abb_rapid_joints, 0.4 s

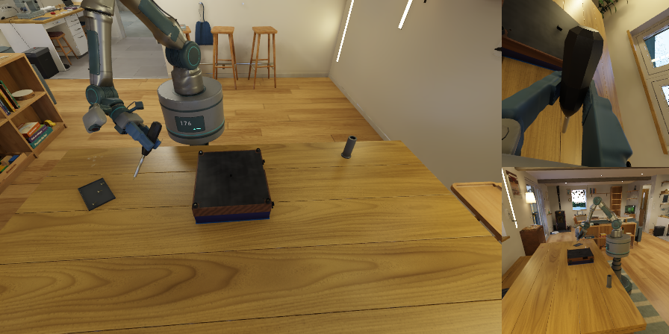R joints 31 36 122 87 60 -14, 556 -68 984, 57 67 -48, 79 -28 55, 31. Torso joints 208. Base. Camera 1224 226 1467, -74 7 -67, 7 100 2
MoveAbsJ [31.4,36.3,121.9,86.7,60.5,-14.0], vmax, fine, tool0;
g_MoveTo 31.3;
Set_torso [207.9];
Set_base [0.0,0.0,0.0];

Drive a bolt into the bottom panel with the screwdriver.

MoveAbsJ [26.3,35.0,121.7,80.7,67.8,-0.7], vmax, fine, tool0;
g_MoveTo 0.4;
Set_base [-0.1,-0.1,0.0];
